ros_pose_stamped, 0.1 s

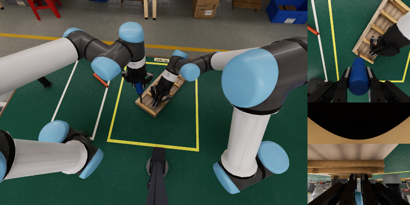R 329 41 41, -61 37 -70, -53 -85 0, 8. L 326 120 215, 0 0 -100, 0 -100 0, 35. Camera -96 7 845, 47 5 -88, 11 -99 0
right_pose: {position: {x: 0.3293, y: 0.0413, z: 0.0406}, orientation: {x: -0.887, y: 0.255, z: 0.372, w: 0.104}}
right_gripper: {position: 0.0079}
left_pose: {position: {x: 0.3257, y: 0.1204, z: 0.2152}, orientation: {x: 1.000, y: 0.001, z: 0.001, w: 0.000}}
left_gripper: {position: 0.0348}

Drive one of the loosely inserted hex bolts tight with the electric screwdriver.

right_pose: {position: {x: 0.3294, y: 0.0412, z: 0.0393}, orientation: {x: -0.887, y: 0.255, z: 0.371, w: 0.103}}
right_gripper: {position: 0.0090}
left_pose: {position: {x: 0.3246, y: 0.1203, z: 0.2115}, orientation: {x: 1.000, y: 0.001, z: 0.000, w: -0.002}}
left_gripper: {position: 0.0199}
